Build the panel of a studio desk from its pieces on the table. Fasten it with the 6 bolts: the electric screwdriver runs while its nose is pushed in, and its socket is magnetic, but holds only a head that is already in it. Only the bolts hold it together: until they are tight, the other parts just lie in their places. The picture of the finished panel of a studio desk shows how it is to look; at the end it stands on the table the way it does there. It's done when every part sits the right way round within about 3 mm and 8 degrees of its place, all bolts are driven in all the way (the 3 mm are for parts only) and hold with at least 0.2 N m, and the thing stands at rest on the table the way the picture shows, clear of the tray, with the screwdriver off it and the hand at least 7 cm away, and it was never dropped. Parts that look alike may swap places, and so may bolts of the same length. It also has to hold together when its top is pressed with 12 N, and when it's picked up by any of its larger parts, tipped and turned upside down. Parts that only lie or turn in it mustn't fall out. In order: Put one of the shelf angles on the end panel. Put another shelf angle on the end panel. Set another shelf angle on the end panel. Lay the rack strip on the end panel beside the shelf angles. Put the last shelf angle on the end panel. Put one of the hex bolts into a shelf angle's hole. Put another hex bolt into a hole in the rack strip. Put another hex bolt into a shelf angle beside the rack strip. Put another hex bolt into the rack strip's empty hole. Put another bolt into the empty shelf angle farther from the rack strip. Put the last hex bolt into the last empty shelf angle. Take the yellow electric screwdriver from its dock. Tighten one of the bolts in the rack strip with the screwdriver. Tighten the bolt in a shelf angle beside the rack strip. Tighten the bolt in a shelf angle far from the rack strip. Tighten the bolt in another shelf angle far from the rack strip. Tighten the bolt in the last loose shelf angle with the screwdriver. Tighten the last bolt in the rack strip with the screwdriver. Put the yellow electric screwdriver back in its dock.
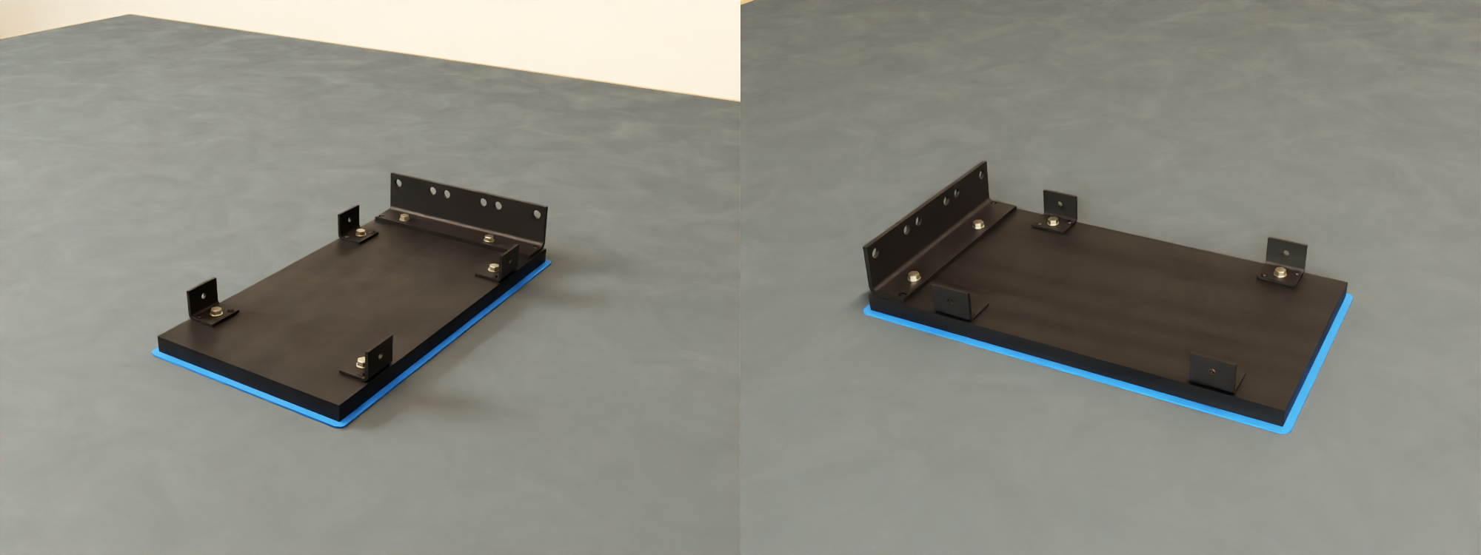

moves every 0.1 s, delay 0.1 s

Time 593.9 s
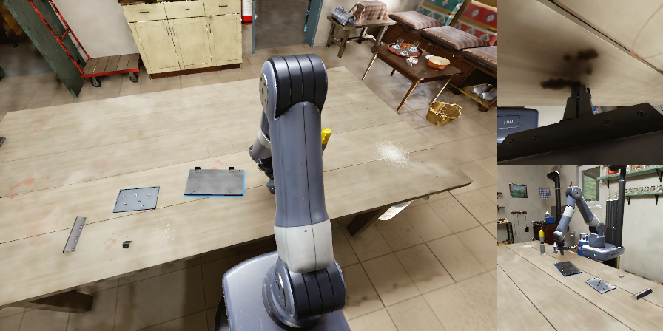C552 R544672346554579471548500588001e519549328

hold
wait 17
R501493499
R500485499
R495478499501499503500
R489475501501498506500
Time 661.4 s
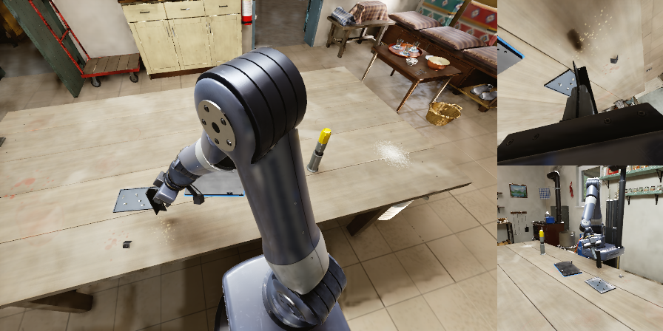C552 R431649331438578496485484403002e503535297

R531499515477512495500
R531499516476512493500
R531498516476511492500
R532498515477511490500
R532499515478510487500
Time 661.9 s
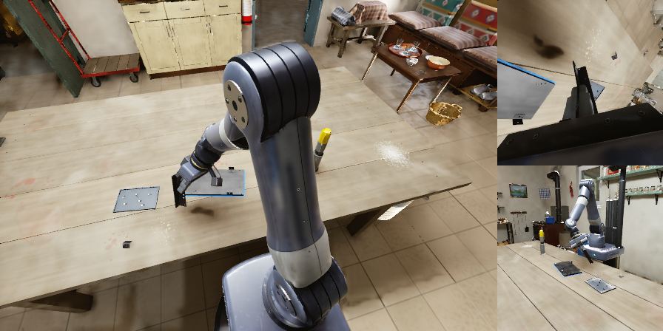C552 R447649340444579476460449424002e509538307

R531499516478509485500
R530500516479509484500
R530501515481509482500
R530501514482508480500
R531501514483507479500
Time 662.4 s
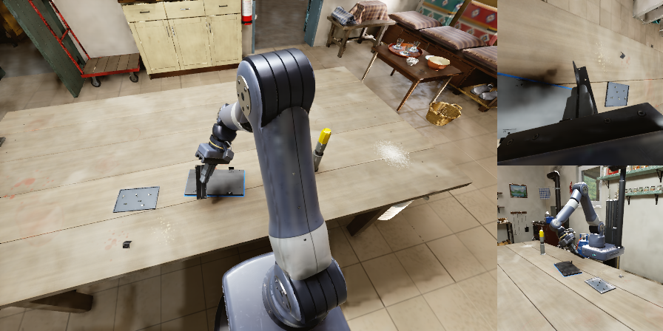C552 R465649349461579453432441457002e511544319

R532501514484507477500
R529502513486507477500
R528503512487507477500
R527504511489507479500
R525506511491506481500
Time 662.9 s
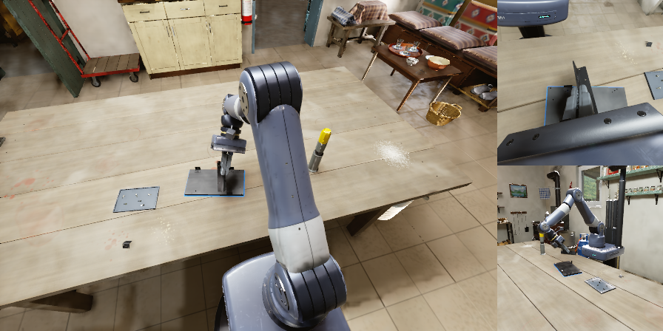C552 R481650357486574434407467483002e511555331

R521508511492505484500
R519512510493505486500
R518516507494504489500
R516518505495504492500
R512520504496503495500
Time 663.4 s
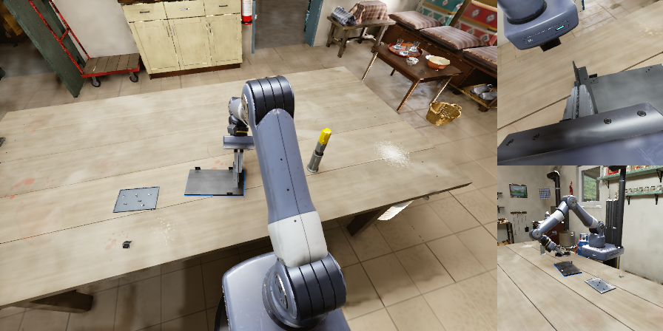C552 R493656363500565424400495496002e511567341

R507521502497502497500
R503519500
R501514498
R501506499
hold
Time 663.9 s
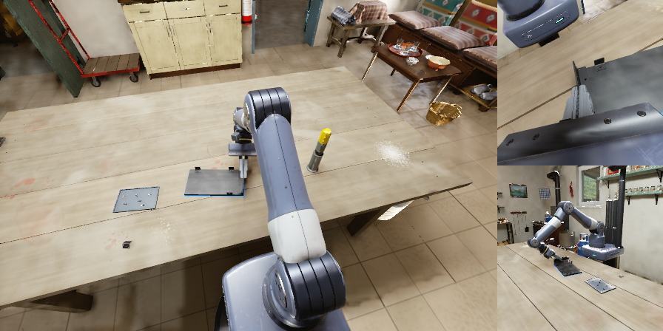C552 R496665364501562421400501500002e512575347

hold
R500499499
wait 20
R500500499
hold
R501500499
R501501499
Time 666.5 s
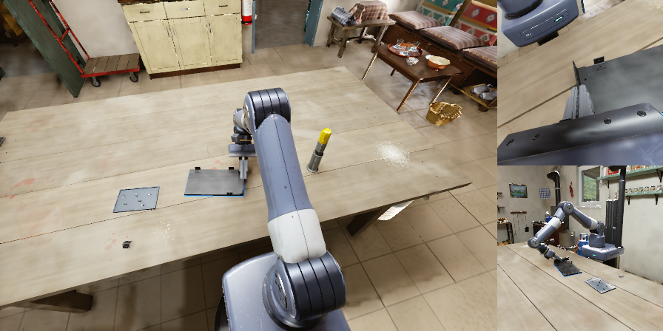C552 R496667364500562421400500500002e512576347

hold
hold
R501501499
hold
hold
R501500499
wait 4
R501501499
hold
R502502498
R501503498
hold
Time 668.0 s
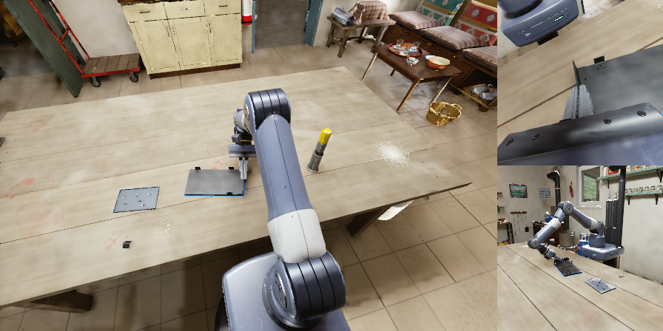C552 R496667364500562421400500500002e512576347

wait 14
R502501498
R502500499
R502500499500500499515
R502500499500500499508
hold
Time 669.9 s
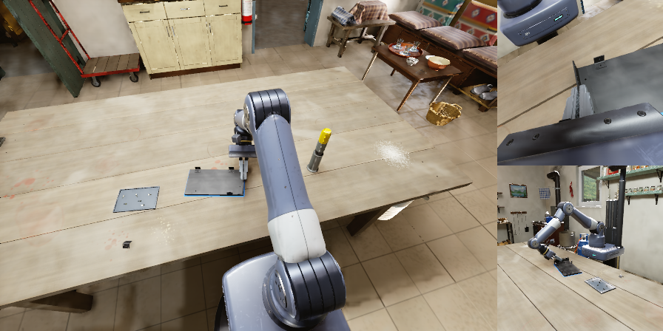C552 R496668364500562421400500500007e512576347

hold
R500498499
R500495499
R500491500
R500488500
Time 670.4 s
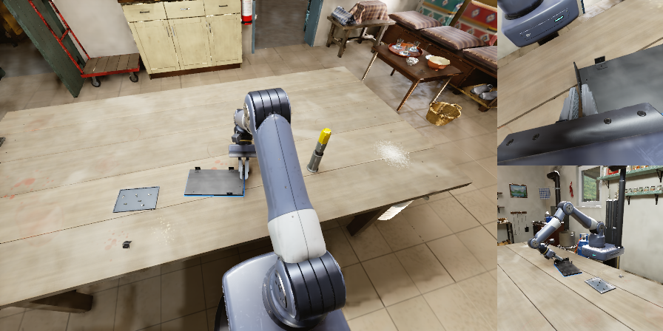C552 R497666364501562421400501500009e512576347

R500486500
R500486500
R500487500
R501490500
R501494499
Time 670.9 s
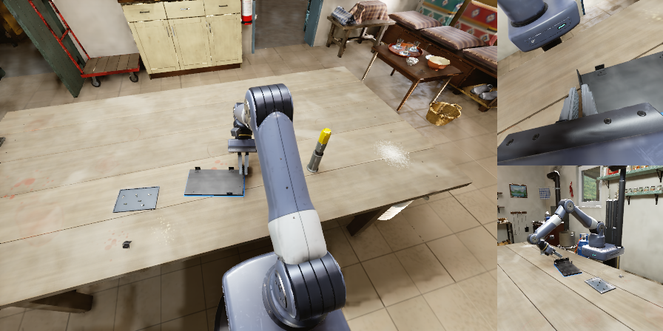C552 R496660364501562421400501500009e512572345

R501497499
hold
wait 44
R498498497
R494495493
R487495488502499502500
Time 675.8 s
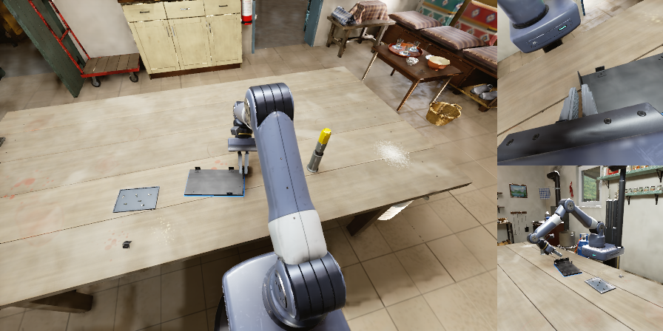C552 R496659364501562421400501500009e512571344

R480499483504497504500
R476501479506495506505
R475502478508493509500
R475502478511492512500
R474504479514490514500
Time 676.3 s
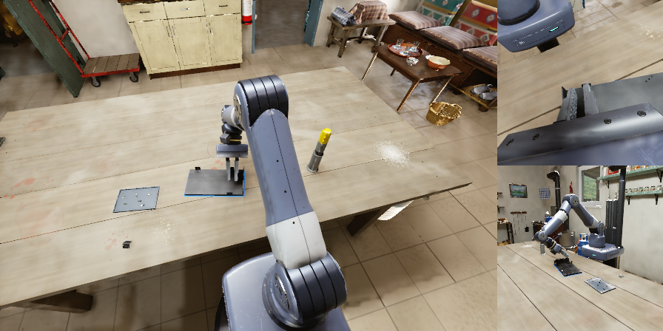C552 R485658354500568427401492492014e507563337

R472505478517488516500
R471504478518487518500
R472503479519486519505
R472503480519486519500
R471502481518487518508
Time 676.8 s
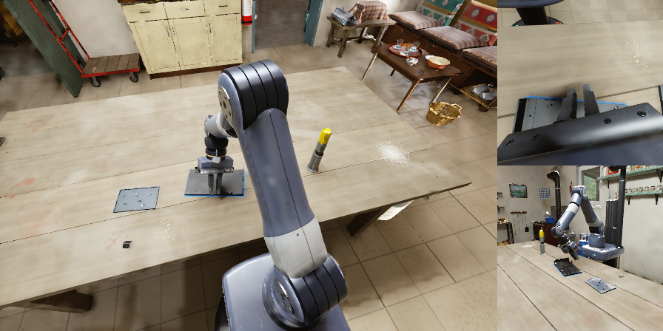C552 R470661343490586450412469464014e503549321

R471502482518487518500
R472502482519486519500
R474501483518487518500
R474501483517488517505
R475501483516488516500
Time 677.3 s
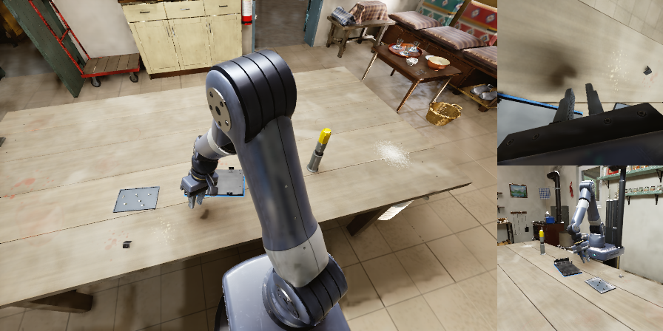C552 R454663333468592476439461431022e502540307

R477500484514489515500
R479499484513490514500
R481498485512491513503
R483498487511491511500
R484498488510492510500
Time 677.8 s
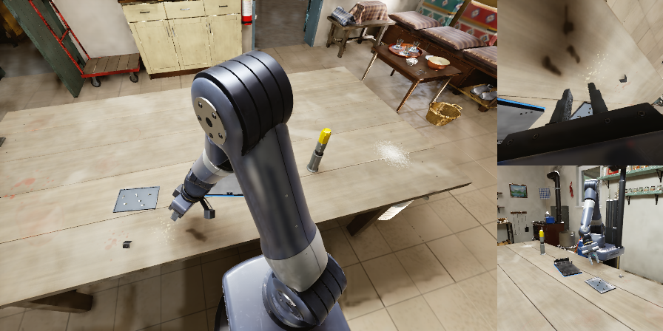C552 R441663324447584491464468412030e500538301

R486499488509493510500
R486499489509493510503
R485499489510492510500
R484499488510492510500
R485499487509493509500
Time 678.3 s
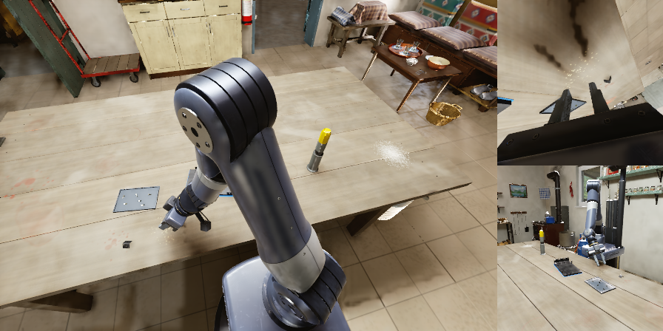C552 R433663317433574497483481403033e495540300

R484499486508494509500
R483499485508494508500
R481499485507495507503
R479498485506495507500
R478500484505496505500
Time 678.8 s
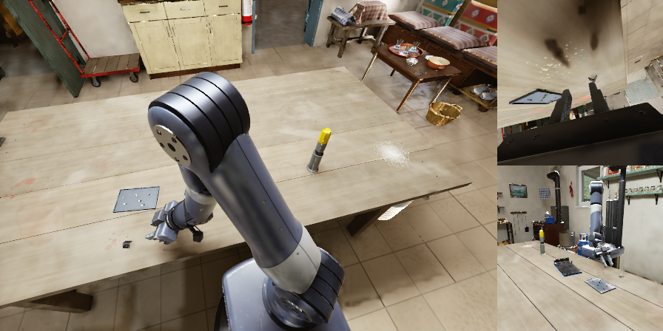C552 R423663310423564500496494400035e487543298

R478503484503497504500
R480506487
R483508494501500501500
R489506498
hold
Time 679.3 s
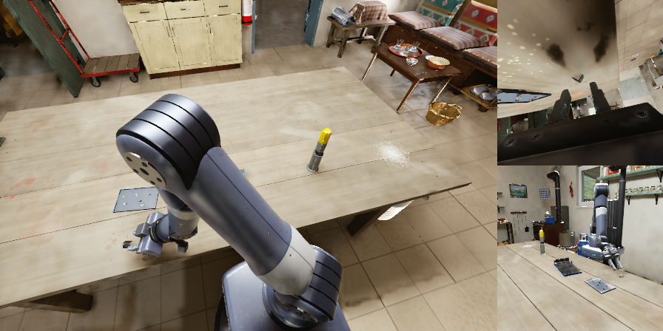C552 R411665303419559500500500400036e477548294

R500500500
hold
hold
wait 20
R497501501
R494504502
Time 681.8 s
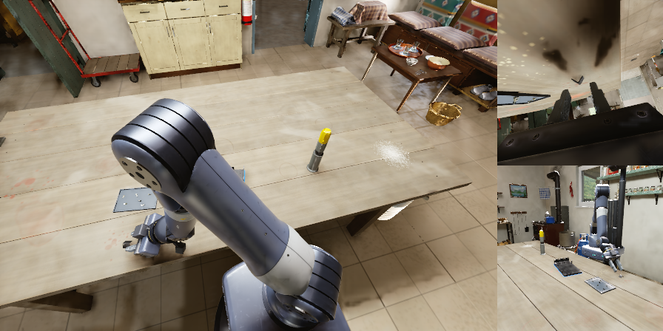C552 R410666303419559500500500400036e476549294

R492507502
R491508501
R491506500
R493505499
R495504500
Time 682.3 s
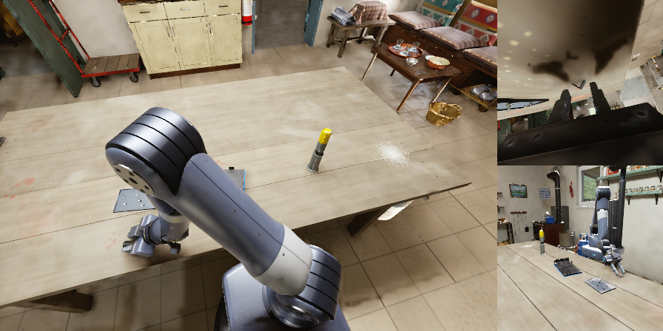C552 R405670303419559500500500400036e472553295

R496502500
R498502500
R500502499
hold
R501500500
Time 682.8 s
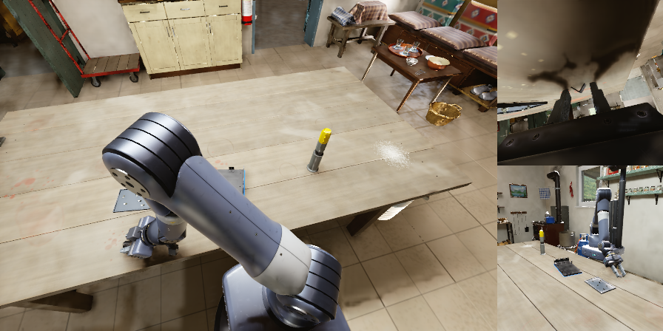C552 R403671303419559500500500400036e470555295

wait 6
R501500500500500500496
hold
hold
R500500500500500500496
hold
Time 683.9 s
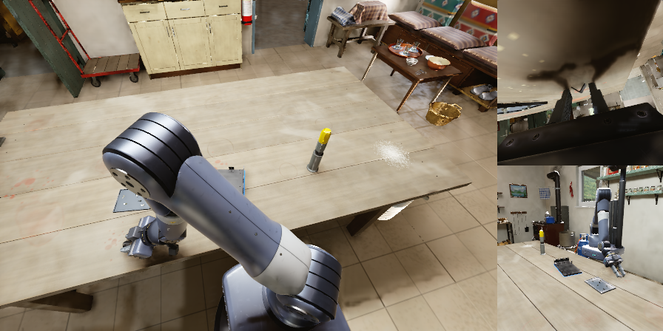C552 R403672303419559500500500400029e470555295

R500500500500500500496
hold
R500500499500500500496
hold
R500500499500500500496
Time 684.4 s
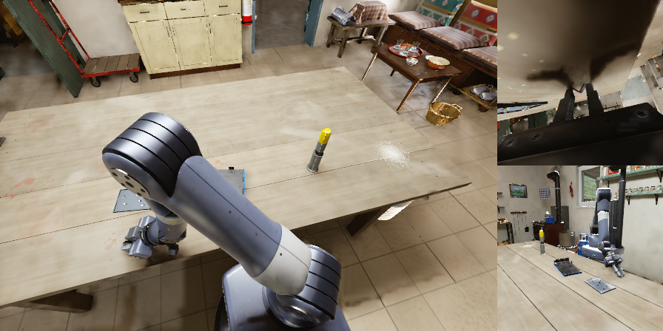C552 R403672303419559500500500400023e470555295

hold
R501500500
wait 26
R500498499
R500497499
R501497500500499500500
R501497501
R501497501500497500500
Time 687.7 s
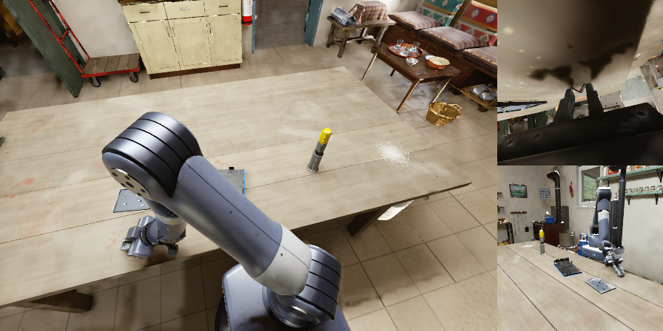C552 R403671303419559499501500400023e471555295

R500498500500495500500
R500499500500493500500
R501499500500491500500
R502499500500489501500
R502499500499488501500
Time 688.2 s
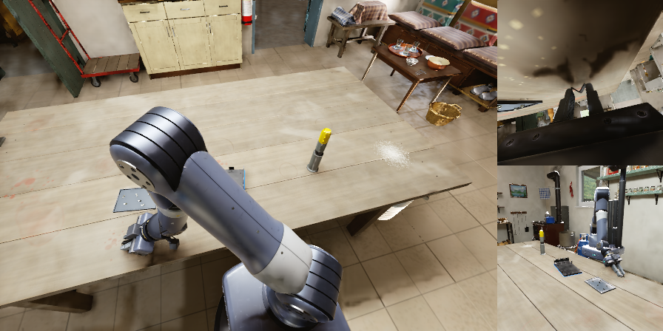C552 R403670303420559491511500401023e472554298

R501499499499487500500
R501499500500487500500
R501499500500487500500
R501499500500487500500
R502499500500487500500
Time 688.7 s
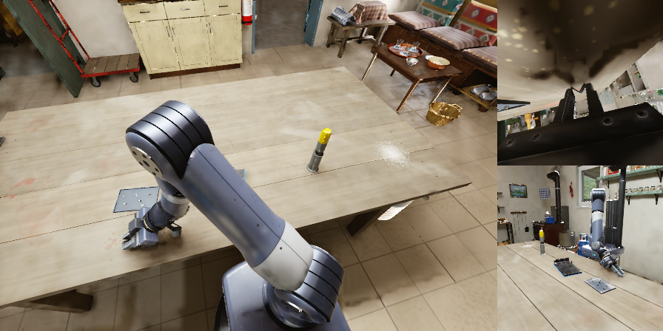C552 R403670303424559472535500406023e474556304

R502499499500487499500
R501499499502487498500
R501499499504487495500
R501498499506487491500
R500498499509488487500
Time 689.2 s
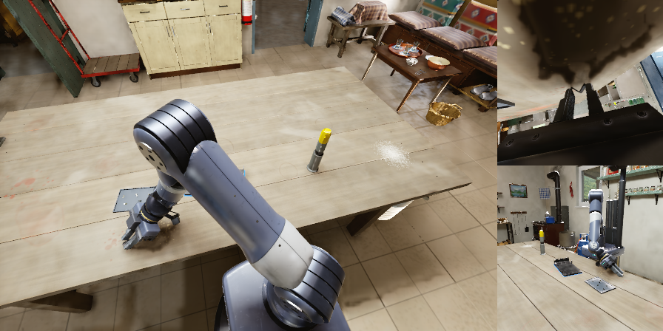C552 R404670303436563456557500418023e474558307

R500498499513490484500
R501498499516492482500
R500498499518495482500
R499499499519497481500
R500499499519499481500
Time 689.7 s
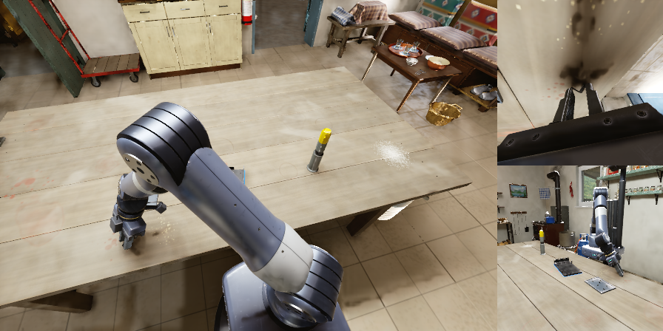C552 R404670302466587466570499429023e473554298

R500499499519500481500
R501499499519500481500
R501500500518500482500
R501500500518500482500
R501500500519500481500
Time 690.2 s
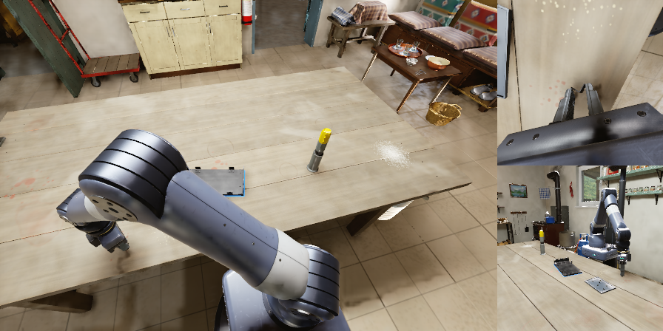C552 R403669302500600499571500430023e466556286

R502501501519500481500
R502501501518500482500
R502500501516500484500
R502500500513500487500
R502502500510500490500
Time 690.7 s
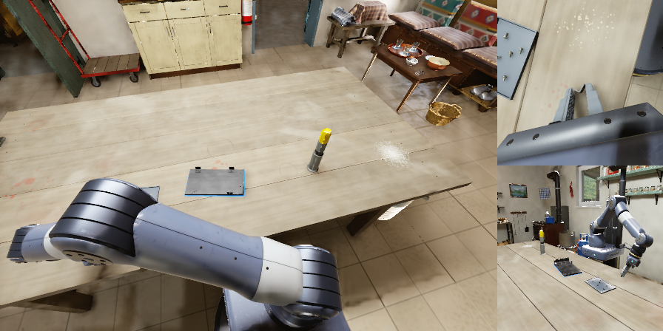C552 R404670302529591529571500429023e455569277

R502502501507500494500
R502502501503500497500
R501501501501500499500
R501501501
R500501500
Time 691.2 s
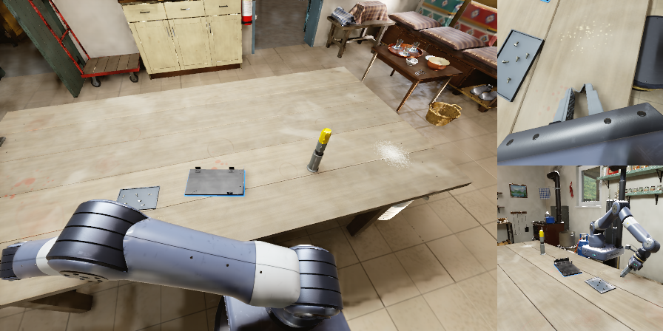C552 R404671303541581541571500429023e451576274

R500501500
hold
R501500500
hold
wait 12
R501499500500500500514
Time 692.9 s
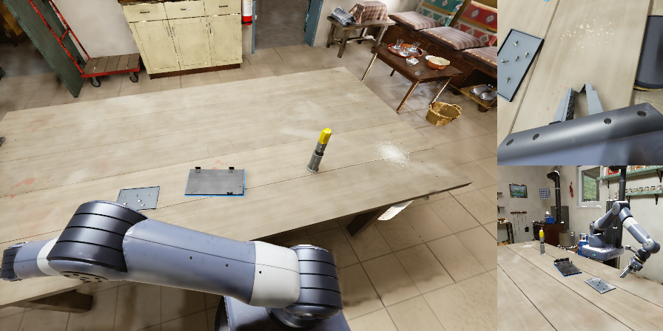C552 R404671303541581541571500429023e450577274

R501499500500500500511
hold
hold
hold
R500497500
R499494499
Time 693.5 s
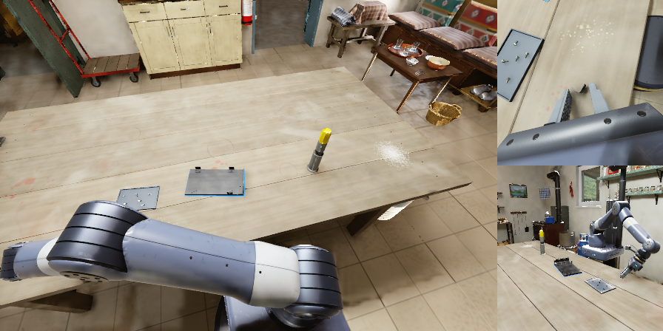C552 R404671303541581541571500429034e450577274

R499490498
R500487498
R500486498
R499489498
R499493499
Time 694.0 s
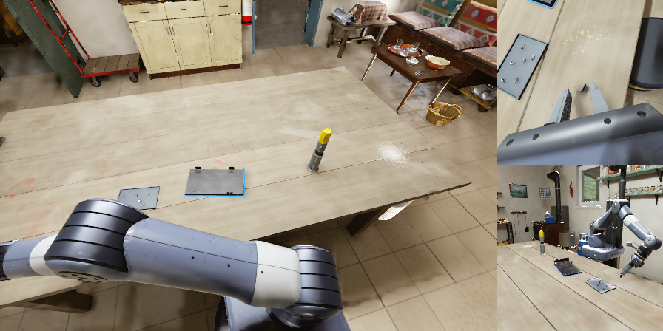C552 R403666302541581541571500429034e451574273

hold
hold
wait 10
R501497501499499500500
R501494504498498501500
R500494506494497503503
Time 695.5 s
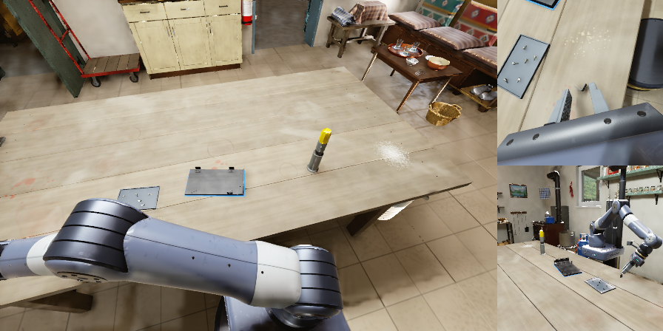C552 R403664302541581541571500430034e452574273

R500496508488494505500
R500498508483491507492
R501499506480489508500
R500500505478488509489
R500499505477487510500
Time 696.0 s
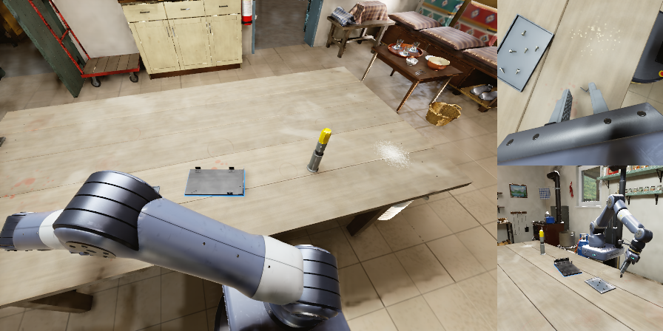C552 R402663305528593524580491441029e458565280

R500499505478487510497
R500498504478488510500
R500498504477488509497
R500497504478487509500
R501497504478487510497
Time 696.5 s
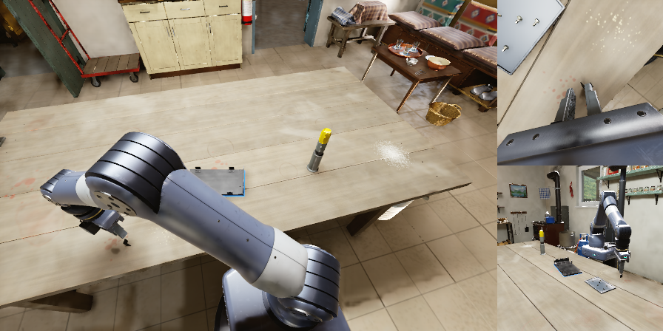C552 R402662308510599486593486467020e465560292

R503497503477487509500
R503497504478488509500
R503497505480489508500
R503499506484491507497
R503501506487493505500
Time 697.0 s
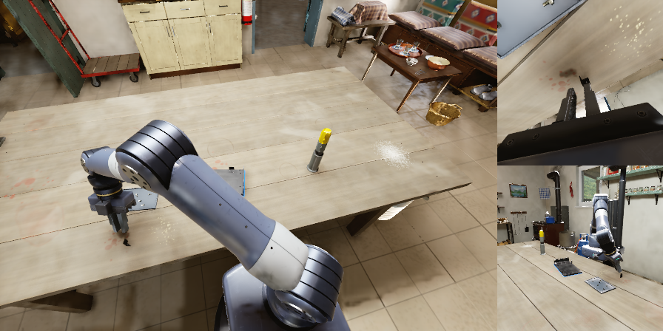C552 R402661310502586449600495494017e465567305

R503504503492496503500
R502508496497498501500
R501508492
hold
R501500499
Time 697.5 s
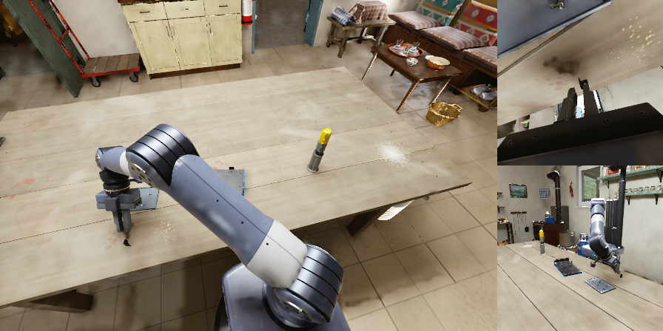C552 R403664310502579438600499502014e464573309

hold
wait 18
R501500499
R501504496
R501507493
R501509492
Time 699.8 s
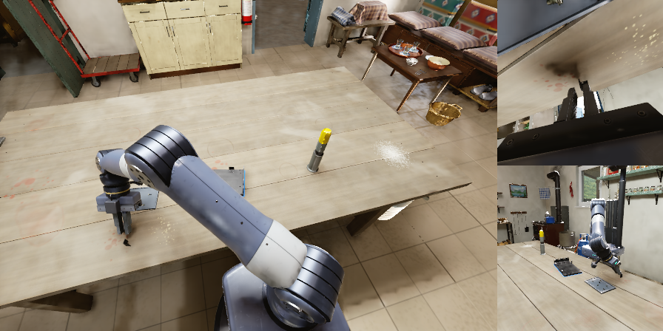C552 R403666309502579438600499502014e463573309

R501509492
R501508493
R501507494
R501505495
R501503497
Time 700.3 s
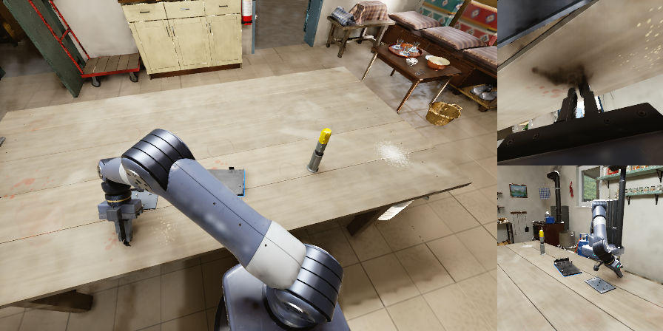C552 R403671305502579438600499502014e462574308

R501501498
hold
R500499499
hold
hold
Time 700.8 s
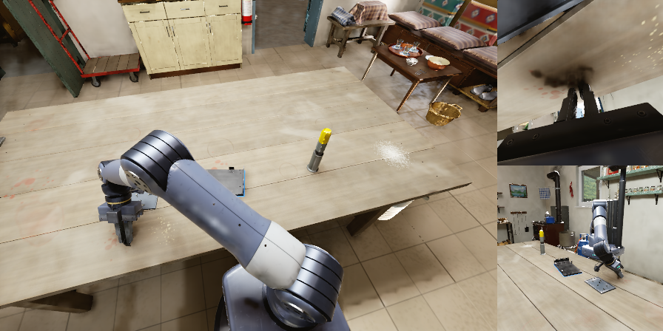C552 R403671305502579438600499502014e462574308

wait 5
R501499500500500501487
hold
hold
hold
hold
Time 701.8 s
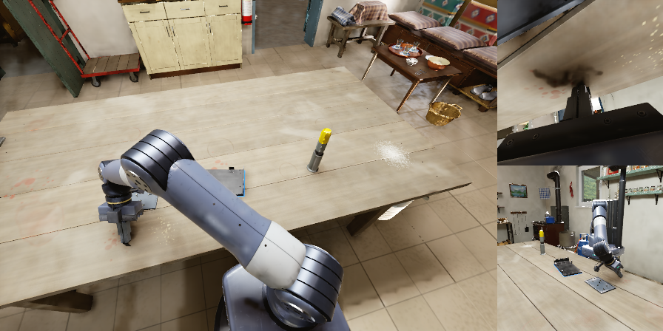C552 R403671305501579438600500502001e462574308

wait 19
R501498499
R502491500
R504484502500501500500
R509486505499505498500
R513492508498509496500
R513495509497512495500
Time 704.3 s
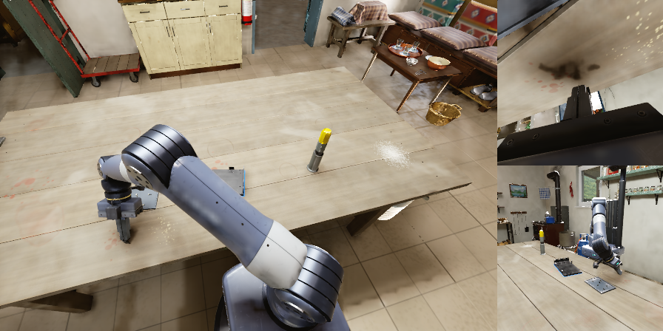C552 R405667306500578438600499498001e464571308

R512497508497513494500
R510498507496515493500
R509497507496517493500
R510497507496519492500
R510497507495520491500
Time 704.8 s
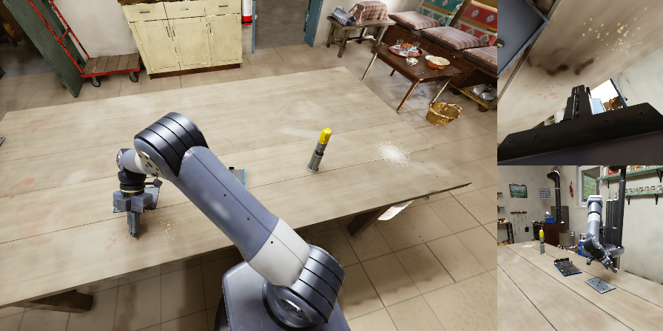C552 R411665310492575434595486472001e469567312

R510498506493523489500
R509498507492525488500
R508498507492526488500
R508497508491527487500
R509497507490527487500
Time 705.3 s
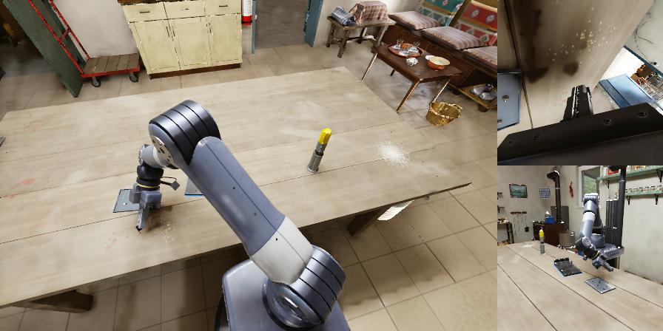C552 R415665314477570432569462438001e475564316

R509498508490527487500
R509498508489526487500
R509498507488526487500
R509498507488526487500
R509497508488526488500
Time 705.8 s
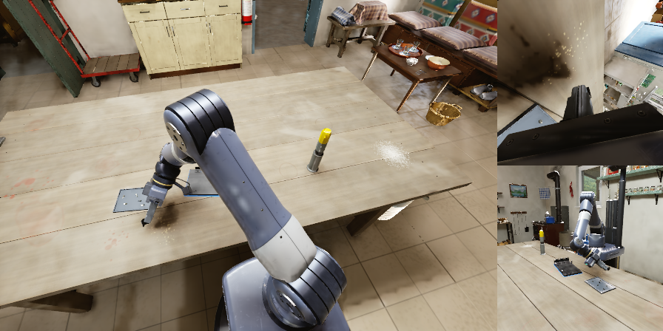C552 R419664319461565434524438425001e481561319

R509497509487526488500
R510498509486526488500
R509498508486525488500
R509497508485525488500
R510497508485525488500
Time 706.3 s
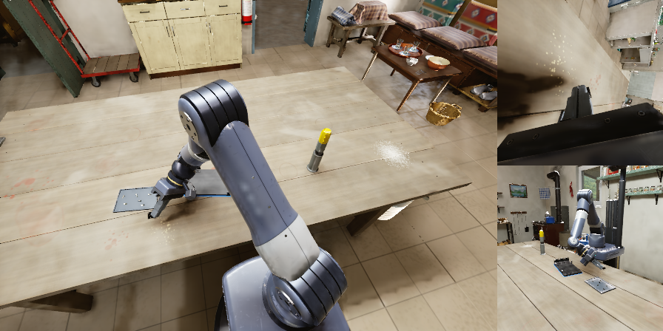C552 R424663324444560443468421447001e487557321

R511498509484526489500
R510497509484525490500
R510498510484525490500
R510498510483525490500
R511499509483525490500
